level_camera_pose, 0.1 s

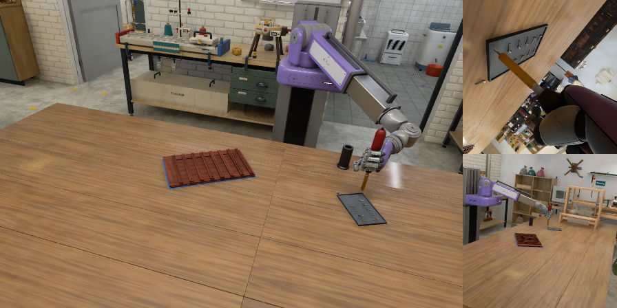R 421 530 865, -99 11 9, -7 21 -98, 0, tips 36 64 103, 19 31 74, 5 29 74, -9 26 68, -20 28 66. Base. Camera 663, 3 52 86, 100 -5 0
R605633466401511509493521402000t500500500i500500500m500500500r500500500l500500500 B500500500

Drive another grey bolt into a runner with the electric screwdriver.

R605632466401512509493521402000t499502499i500498492r500500498l502501487
